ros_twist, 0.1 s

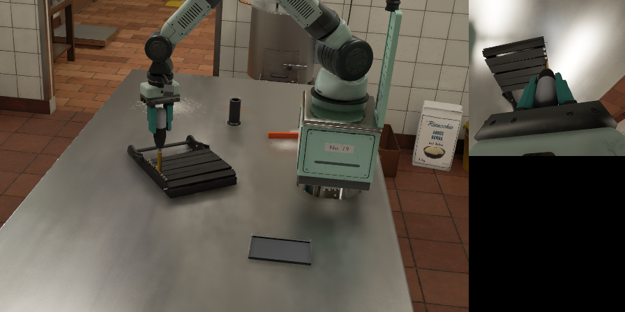R 478 121 182, -1 1 -100, 81 59 0, 34. Camera 143 1740 874, 7 -90 -42, -99 -11 6

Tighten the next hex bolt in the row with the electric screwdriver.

twist: {linear: {x: -0.001, y: 0.000, z: -0.008}, angular: {x: 0.00, y: 0.00, z: 0.00}}
gripper: {position: 0.000}
